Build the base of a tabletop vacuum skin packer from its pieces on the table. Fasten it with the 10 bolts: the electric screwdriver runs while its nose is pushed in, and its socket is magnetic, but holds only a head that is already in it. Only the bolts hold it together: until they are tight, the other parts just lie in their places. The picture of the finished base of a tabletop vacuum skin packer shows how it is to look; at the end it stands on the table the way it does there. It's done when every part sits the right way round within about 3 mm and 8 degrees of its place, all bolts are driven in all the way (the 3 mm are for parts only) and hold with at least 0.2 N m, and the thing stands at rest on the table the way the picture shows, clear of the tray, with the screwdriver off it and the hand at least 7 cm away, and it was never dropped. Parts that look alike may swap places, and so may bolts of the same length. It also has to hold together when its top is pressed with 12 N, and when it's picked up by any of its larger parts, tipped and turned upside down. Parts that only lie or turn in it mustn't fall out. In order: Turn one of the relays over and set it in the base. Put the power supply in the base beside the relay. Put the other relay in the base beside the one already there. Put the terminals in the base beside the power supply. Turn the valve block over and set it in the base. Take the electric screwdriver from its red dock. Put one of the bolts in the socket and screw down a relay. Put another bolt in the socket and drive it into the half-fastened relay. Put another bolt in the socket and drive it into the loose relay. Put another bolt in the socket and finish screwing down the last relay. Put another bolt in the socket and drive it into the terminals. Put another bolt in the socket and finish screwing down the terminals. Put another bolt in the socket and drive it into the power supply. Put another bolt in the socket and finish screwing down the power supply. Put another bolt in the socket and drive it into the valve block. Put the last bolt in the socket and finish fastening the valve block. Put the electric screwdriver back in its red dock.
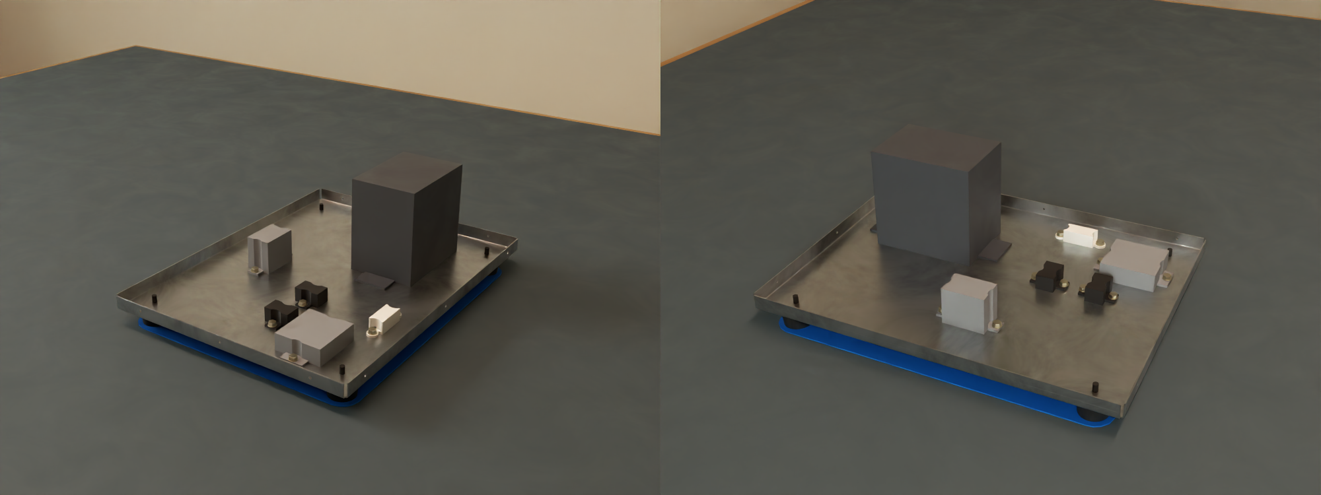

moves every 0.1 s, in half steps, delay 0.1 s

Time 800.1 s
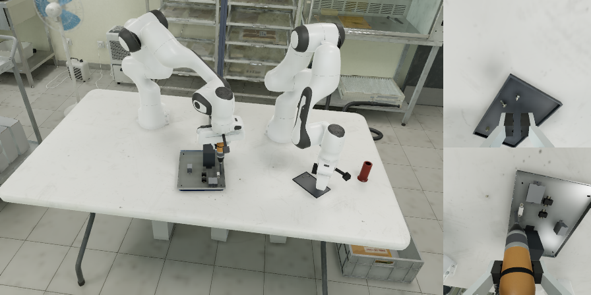C537 R508726553498599514403501478035e424622611 L622761537500600501464501407009e602617596

hold
hold
hold
hold
hold
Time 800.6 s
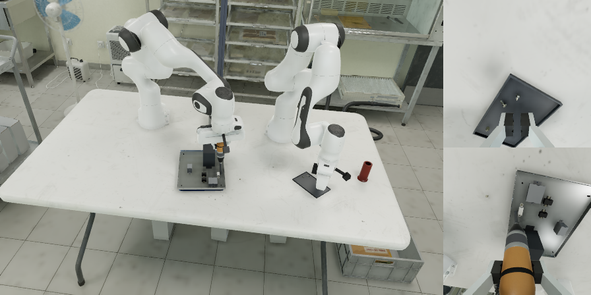C537 R508726553498599514403501478035e424622611 L622761537500600501464501407009e602617596

hold
hold
hold
hold
hold
